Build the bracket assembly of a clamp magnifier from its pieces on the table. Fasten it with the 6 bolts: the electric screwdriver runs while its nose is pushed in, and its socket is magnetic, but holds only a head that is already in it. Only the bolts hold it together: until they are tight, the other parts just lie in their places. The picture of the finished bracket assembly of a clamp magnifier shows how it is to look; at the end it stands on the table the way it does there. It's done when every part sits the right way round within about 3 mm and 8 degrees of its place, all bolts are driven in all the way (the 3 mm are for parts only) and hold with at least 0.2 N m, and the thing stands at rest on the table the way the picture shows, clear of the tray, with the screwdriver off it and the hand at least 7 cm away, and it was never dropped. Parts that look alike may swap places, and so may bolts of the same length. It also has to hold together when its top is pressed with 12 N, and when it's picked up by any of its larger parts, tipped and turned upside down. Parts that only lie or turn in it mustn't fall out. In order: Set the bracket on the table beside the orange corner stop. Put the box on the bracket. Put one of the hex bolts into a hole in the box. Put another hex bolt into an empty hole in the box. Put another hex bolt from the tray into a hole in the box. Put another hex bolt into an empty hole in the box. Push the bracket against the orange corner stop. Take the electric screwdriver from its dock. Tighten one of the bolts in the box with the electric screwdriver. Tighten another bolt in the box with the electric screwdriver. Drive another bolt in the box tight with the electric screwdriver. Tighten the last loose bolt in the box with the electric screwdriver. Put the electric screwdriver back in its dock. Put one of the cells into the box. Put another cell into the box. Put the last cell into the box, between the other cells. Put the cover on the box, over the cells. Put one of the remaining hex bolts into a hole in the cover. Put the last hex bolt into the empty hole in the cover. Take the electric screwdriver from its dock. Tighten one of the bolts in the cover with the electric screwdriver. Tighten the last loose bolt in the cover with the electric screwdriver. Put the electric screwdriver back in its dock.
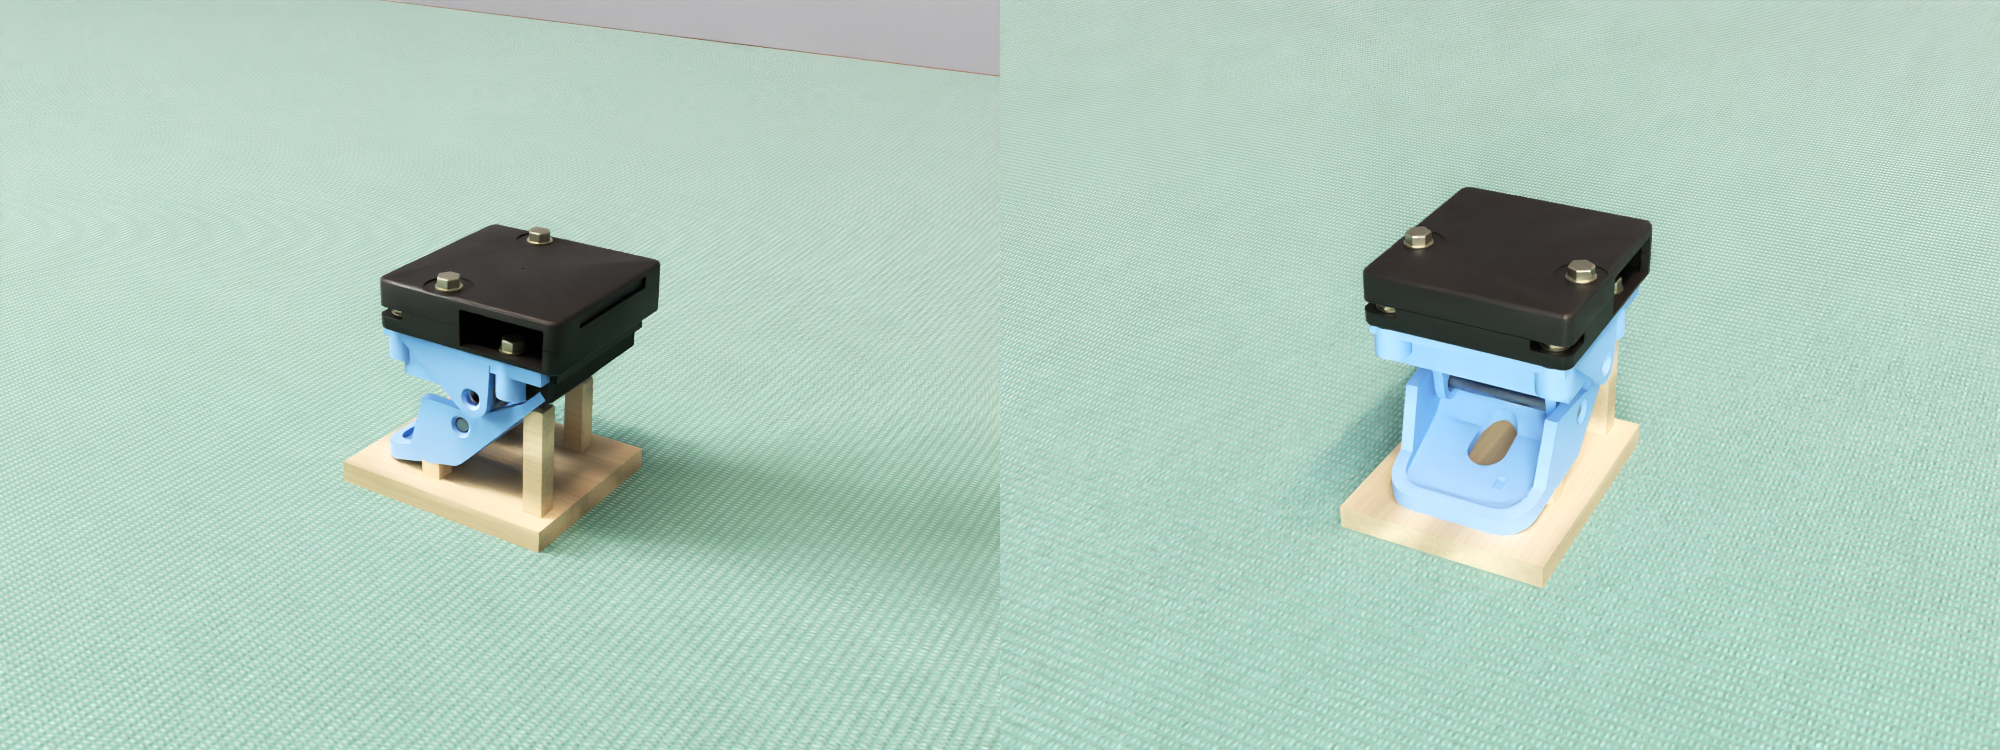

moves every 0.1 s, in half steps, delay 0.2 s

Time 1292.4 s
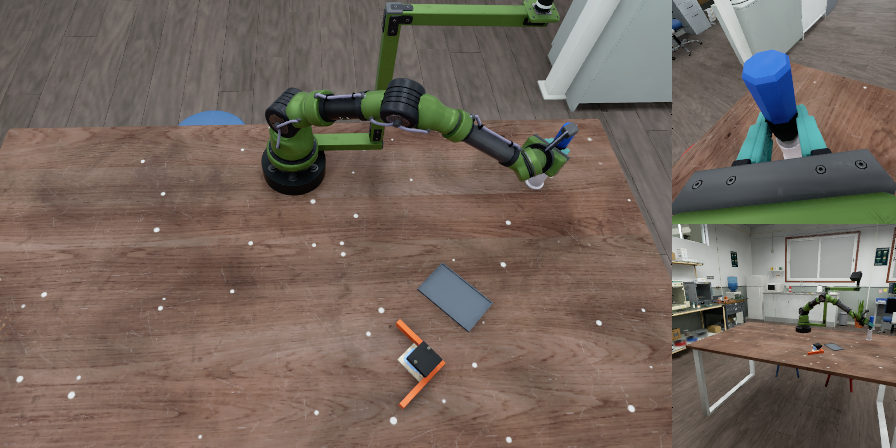C559 R638718437565547560568500426032e531657411

R500446500e484480500
R500430500
R500422500
R501418502
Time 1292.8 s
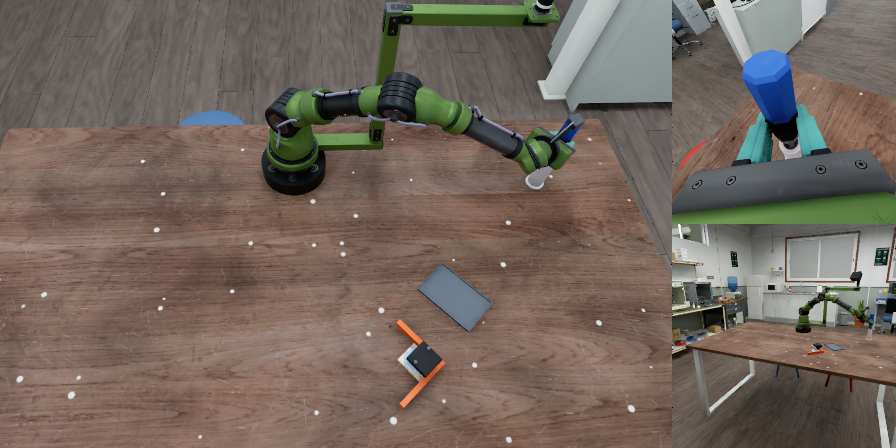C559 R638710437565547559568500426032e529654411

R495424491500502500500e479478500
R490436478500504500500
R478458453500510500500
R466480430500512500500
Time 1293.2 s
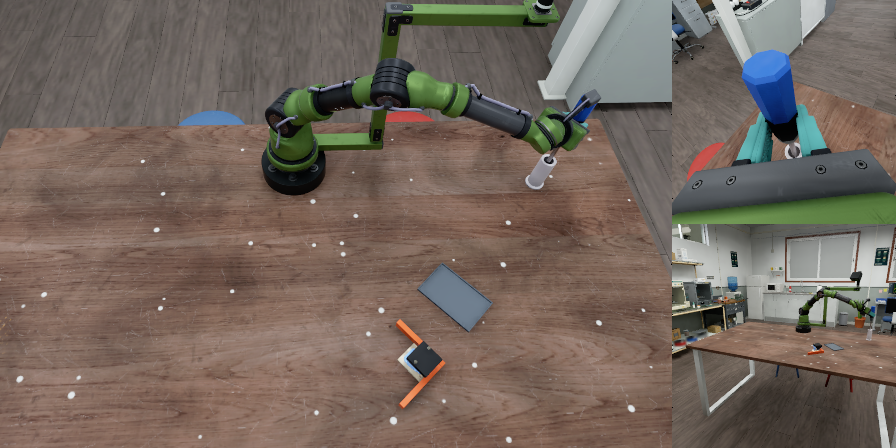C559 R637694436565548559567500426032e525648413

R454496413499514503500
R450502411499516503500
R445504409498518501500
R441504407498518501500
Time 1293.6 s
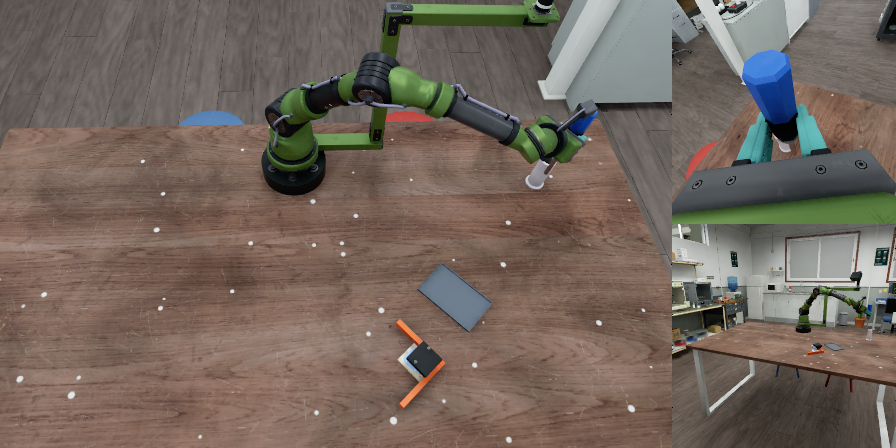C559 R629690420570549552559500419032e517643410

R439502406501516502500
R439502408501516502500
R439504408500518500500
R438504409498518501500
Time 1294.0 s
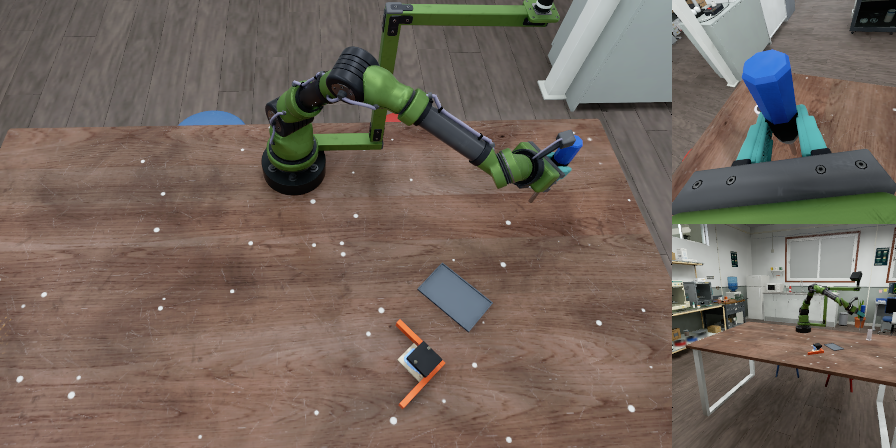C559 R616691400576549542548501412032e506638407

R435504408498516501500
R436502410500516500500
R436504410500518500500
R435504412500518500500
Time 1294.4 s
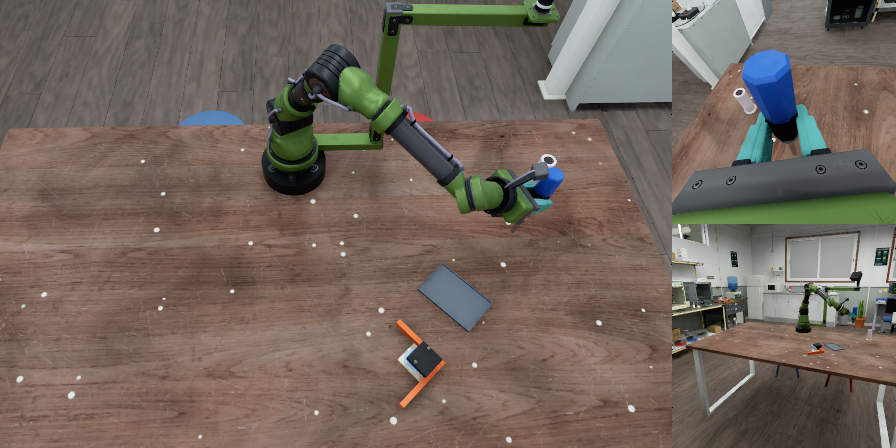C559 R602692380581550531536500407032e498635405

R435504412500516500500
R436502414500516500500
R435502412500518500500
R434502415499518498500
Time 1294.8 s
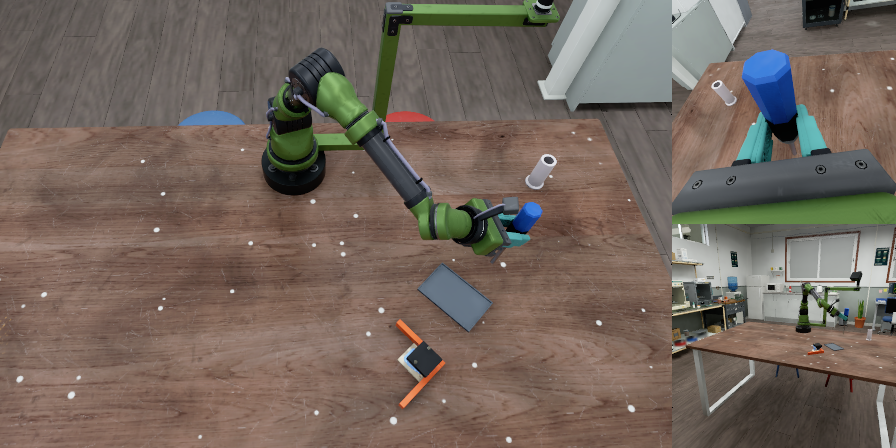C559 R588693361584550521524500403032e491635402

R432504414499518498500
R431504413501518497500
R431504413501520497500
R428504416501520497500
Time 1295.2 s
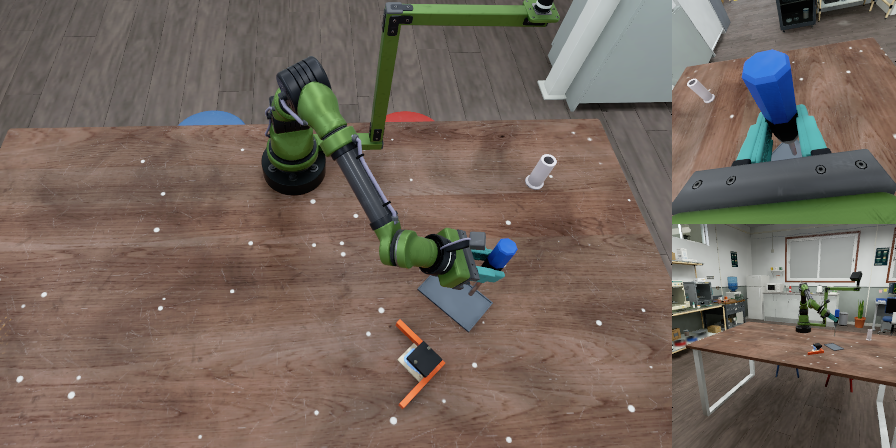C559 R571694339587549507509500400032e484637397

R431502422501518497500
R432502428501518497500
R447500445499514498500
R464500465499510498500
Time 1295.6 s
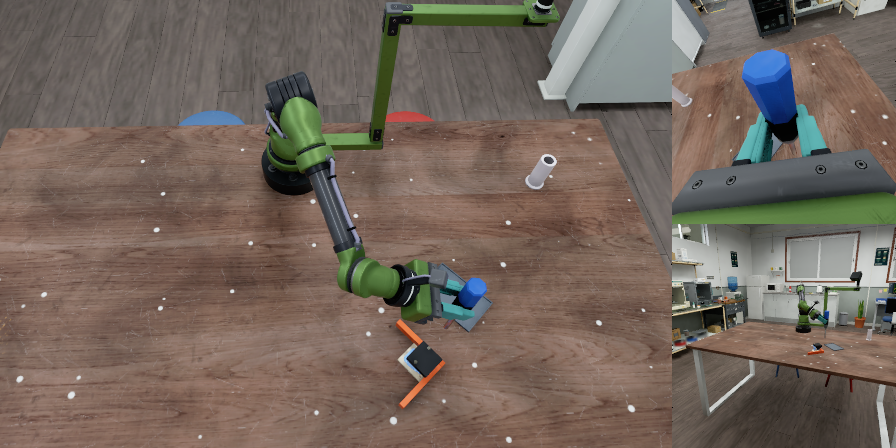C559 R558695324588548497496500400032e481639394

R484498484
hold
hold
hold
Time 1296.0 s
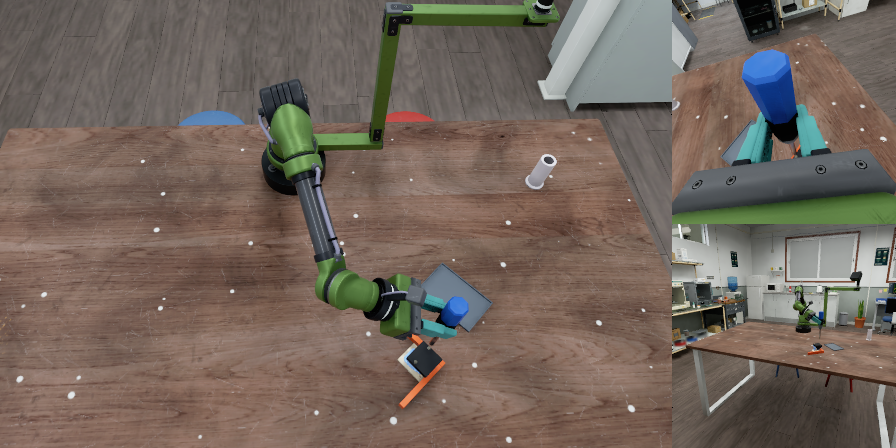C559 R551695317588547492490500400032e478640392

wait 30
R500500500
R500504500
R500510500
R502516499
R501522497
R500524500
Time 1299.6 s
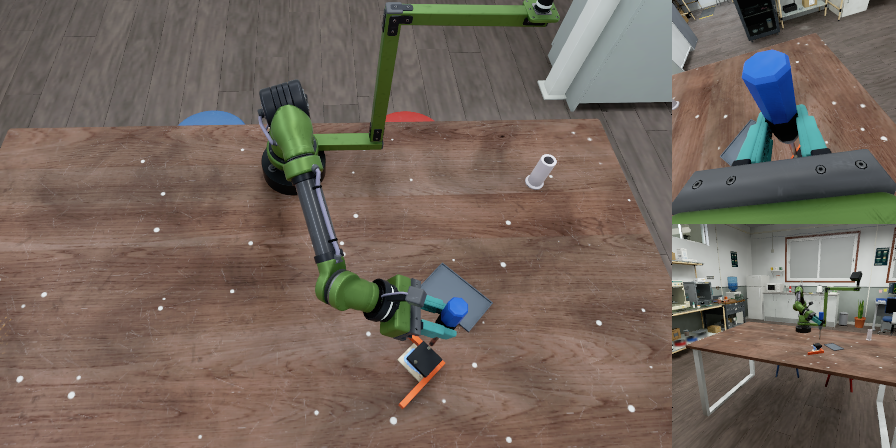C559 R551696317588547492490500400032e478641391

R500522500
R500516500
R500510500
R500506500
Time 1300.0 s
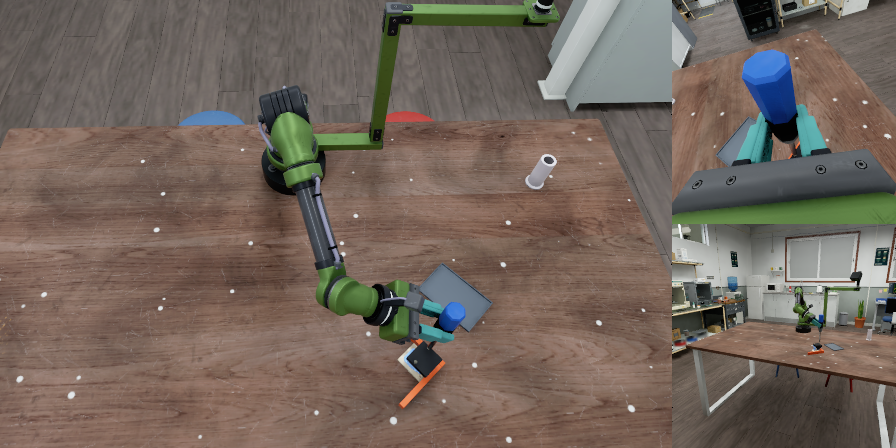C559 R551701317588547492490500400032e478642389

R498508501
R500510500
R500510500
hold
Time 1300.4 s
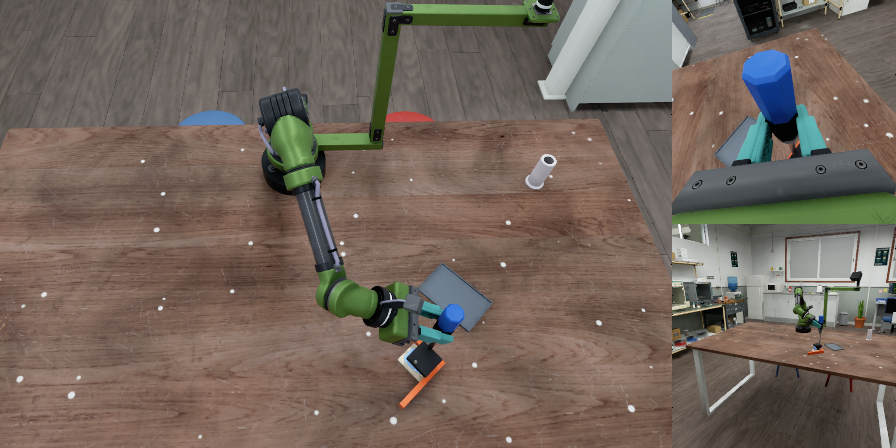C559 R551703317588547492490500400032e478643389

R500508500
hold
hold
hold
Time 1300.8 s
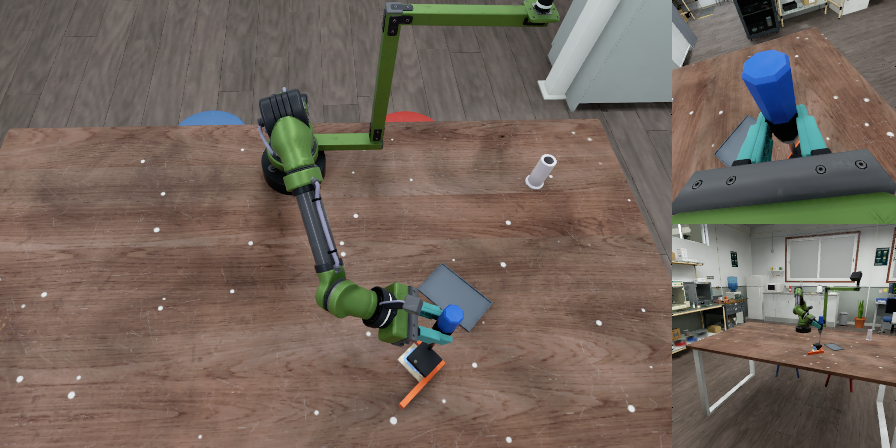C559 R551703317588547492490500400032e478643389

hold
hold
hold
hold
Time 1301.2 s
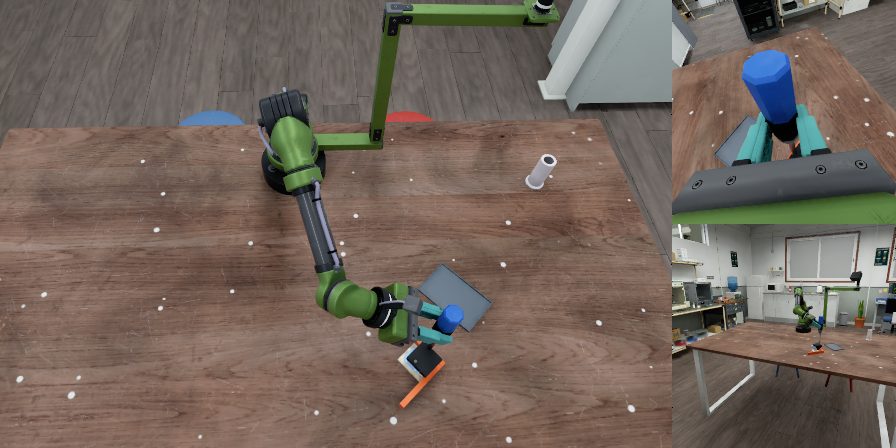C559 R551703317588547492490500400032e478643389

hold
hold
hold
hold
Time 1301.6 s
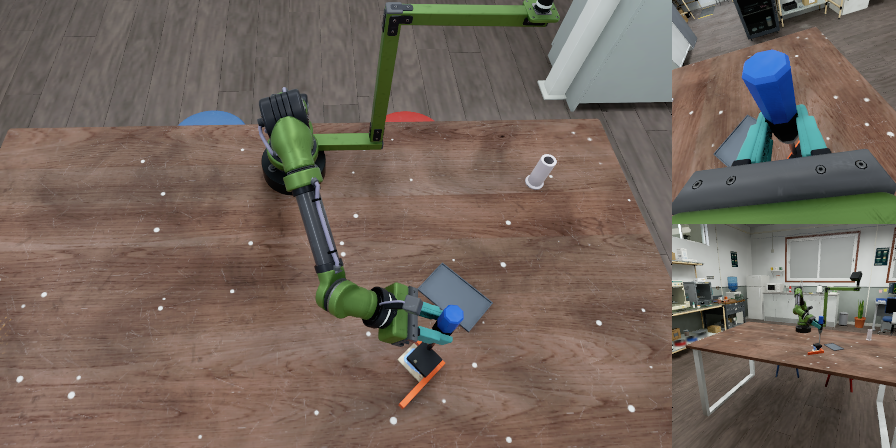C559 R551703317588547492490500400032e478643389

hold
R500512500
R499518498
R499520498
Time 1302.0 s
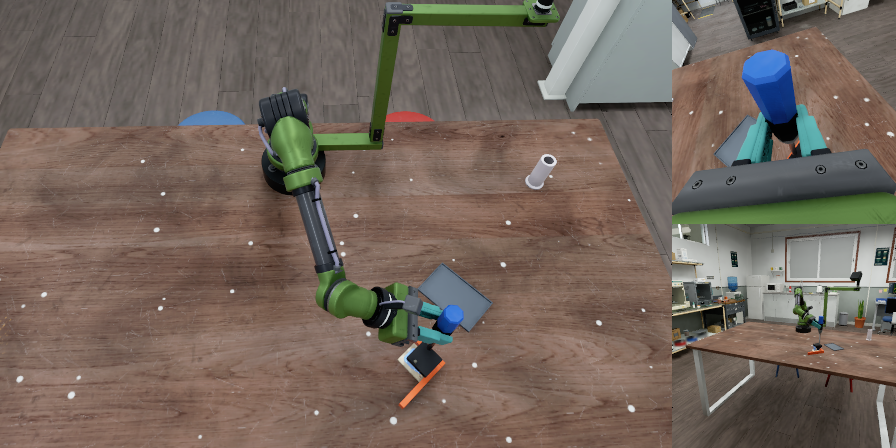C559 R551703317588547492490500400032e478643389

R499522498
R499524498
R499526498
hold
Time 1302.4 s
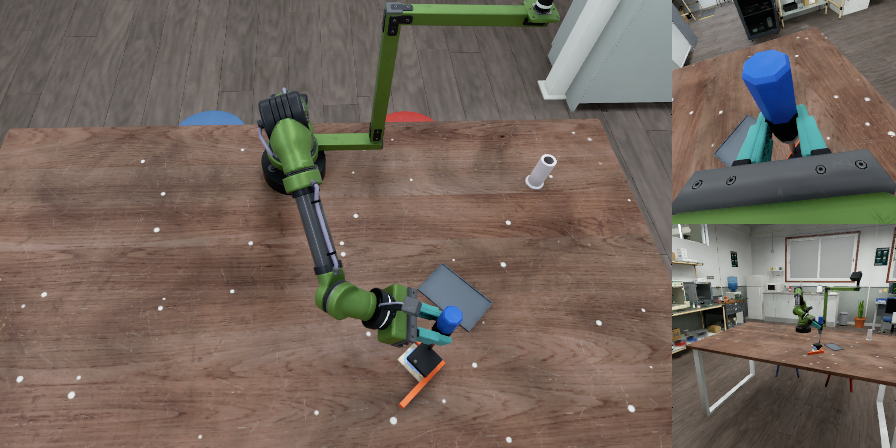C559 R551704317588547492490501400032e478644388

R502528499
hold
R502528499
R501528497
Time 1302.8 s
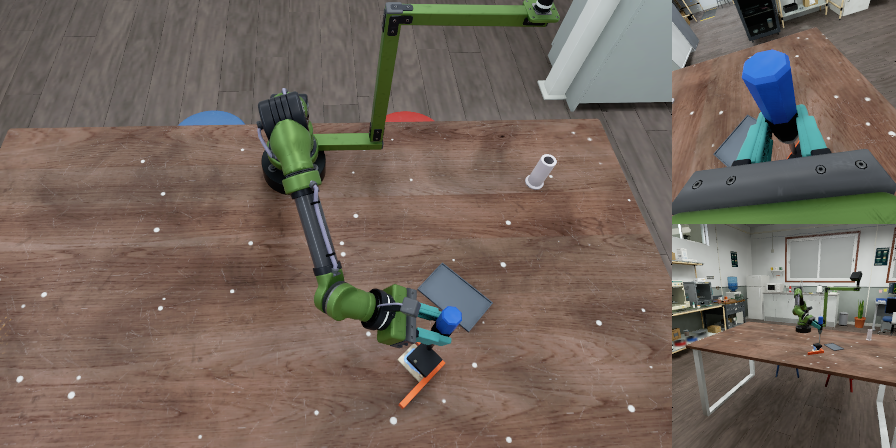C559 R551704317588546492490501400032e477644388

hold
R503528496
hold
hold
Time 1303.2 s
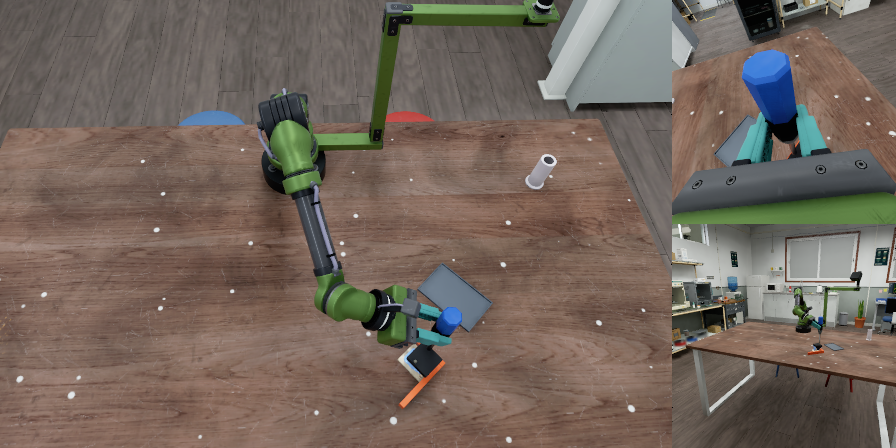C559 R551704317588546492491502400032e478644388

hold
hold
hold
hold
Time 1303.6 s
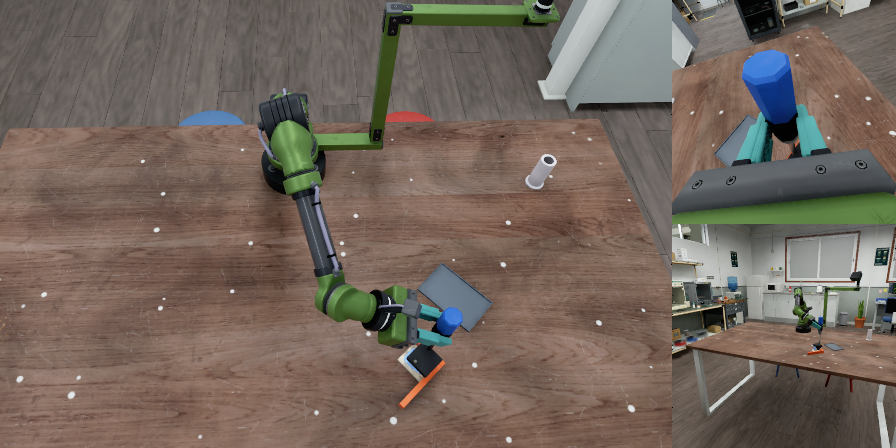C559 R551704317588547493491502400032e478644387

hold
hold
hold
R502524499
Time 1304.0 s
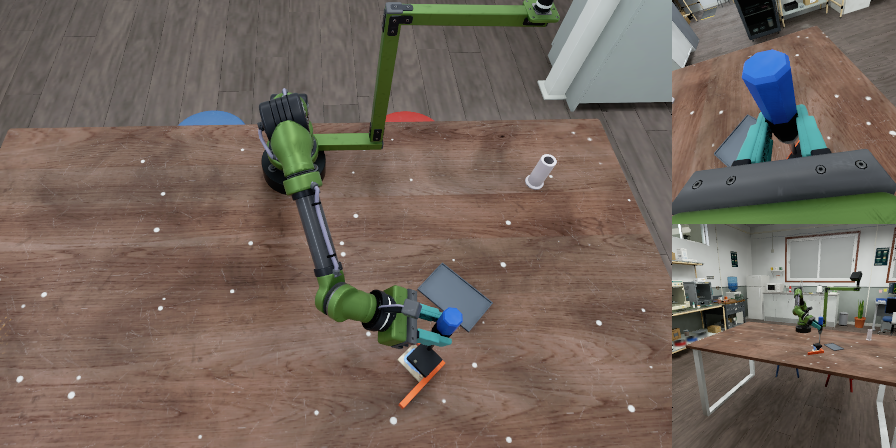C559 R551705317588547493491502400032e478644387

hold
hold
R501526497
hold
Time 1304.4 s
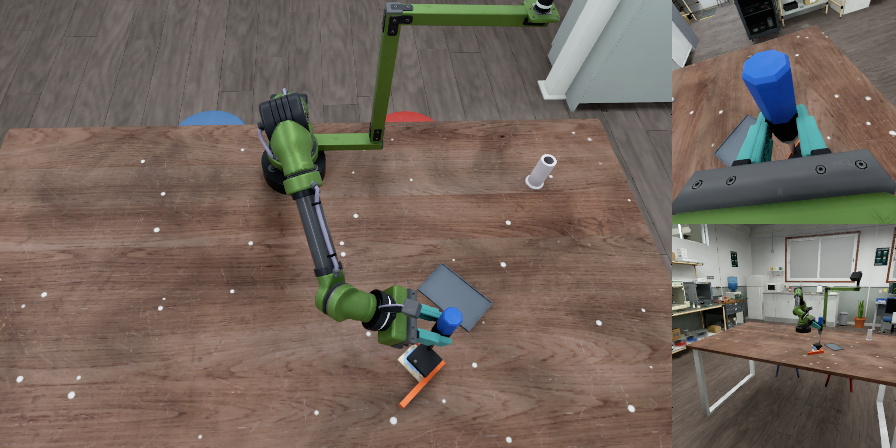C559 R551705317588547492491502400032e478644388

hold
hold
hold
hold
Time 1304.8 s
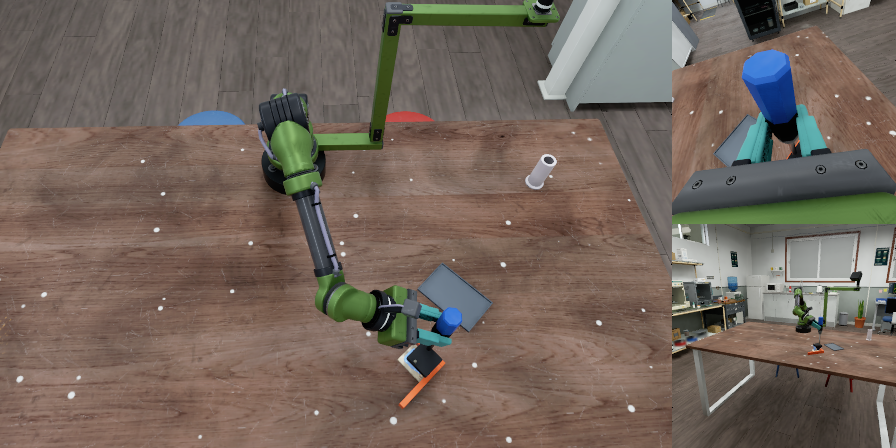C559 R551705317588547493491502400032e478644387

hold
hold
hold
hold
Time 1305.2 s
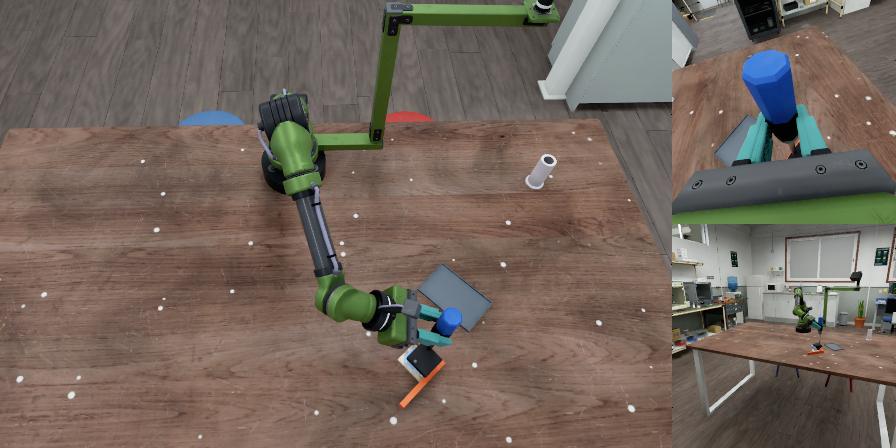C559 R551705317588547493491502400032e478644387

hold
hold
hold
hold
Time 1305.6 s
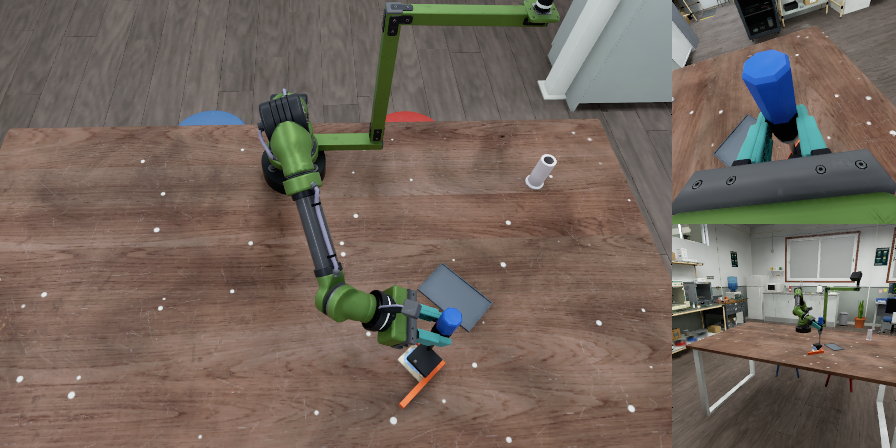C559 R551705317588547493491502400032e478644387

hold
R501526497
hold
hold
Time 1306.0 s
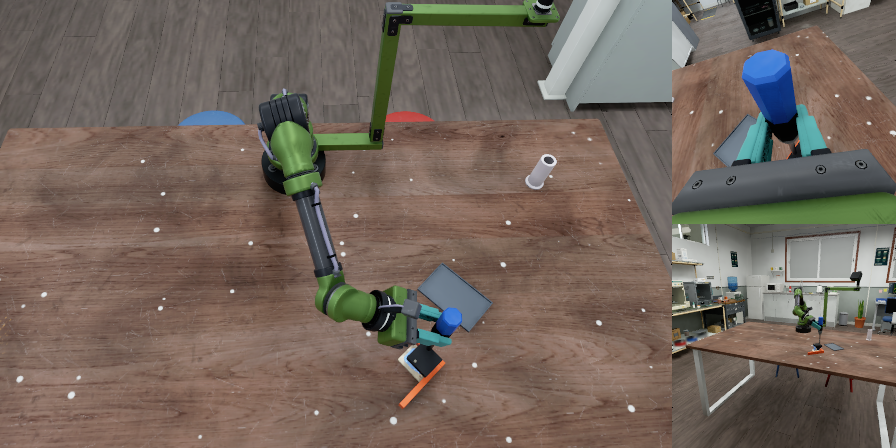C559 R551705317588547493491502400032e478644387

hold
hold
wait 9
Re510504497
hold
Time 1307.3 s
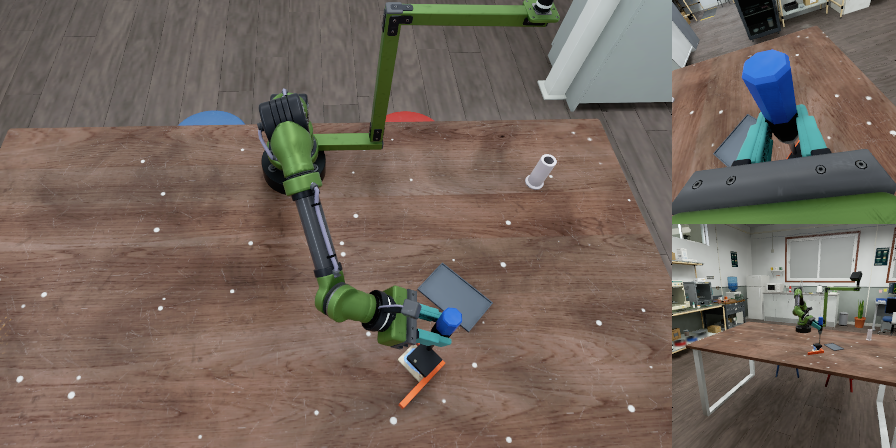C559 R551705317588547493491502400032e478644387

hold
hold
hold
hold
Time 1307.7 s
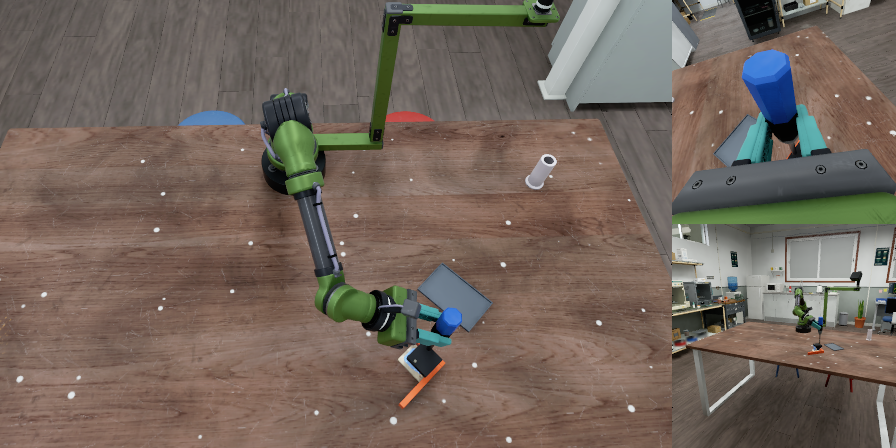C559 R551705317588547493491502400032e479644388

hold
hold
hold
hold
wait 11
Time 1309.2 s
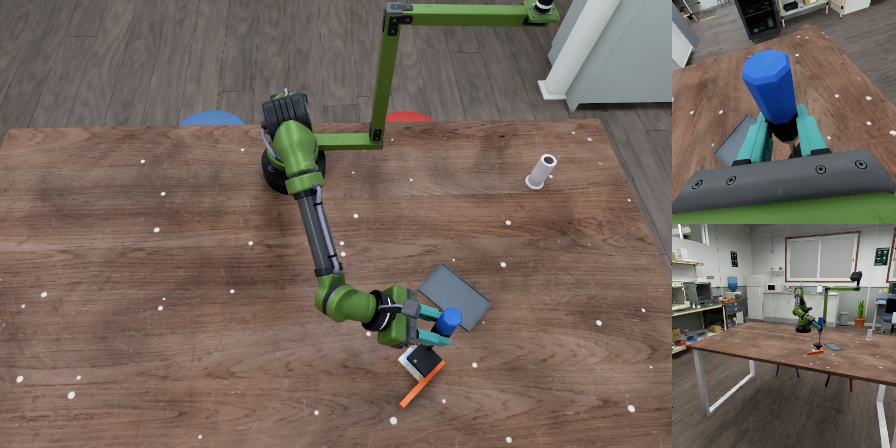C559 R551705317588547493491502400032e479644388

hold
hold
hold
hold
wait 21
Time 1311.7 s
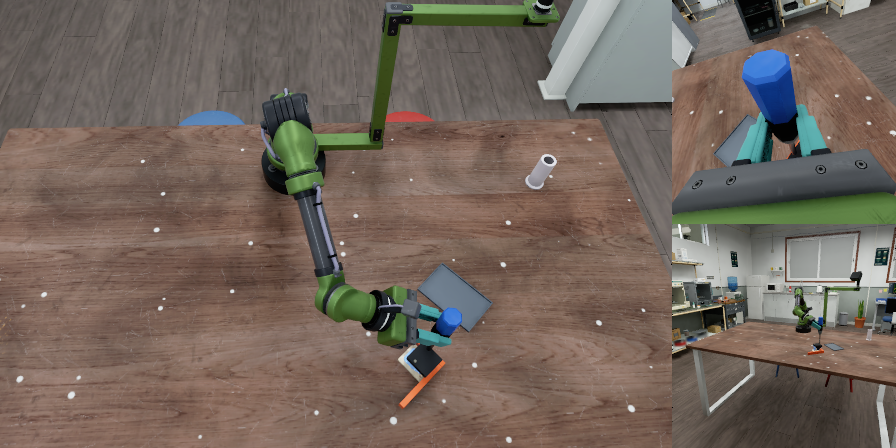C559 R551705317588547493491502400032e479644388

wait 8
R500524496497502499500
R490522490504502491500
R480522484514500483500
R473522476520500478500
